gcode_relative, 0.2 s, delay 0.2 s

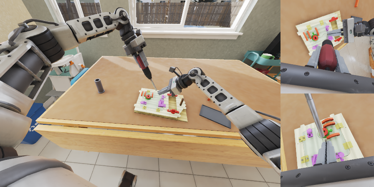R 563 57 81, 0 71 -71, 100 0 0, 2. L 557 167 245, 1 -50 -87, -41 -79 45, 34. Base. Head 20 42. Camera 119 28 458, 70 25 -67, 34 -94 0

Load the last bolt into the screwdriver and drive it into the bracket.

T1 G91 G1 X0.0 Y0.0 Z0.0 A0.0 B0.0 C0.0 S0.2
T2 G91 G1 X3.3 Y-4.4 Z-1.8 A0.0 B0.0 C0.0 S0.4
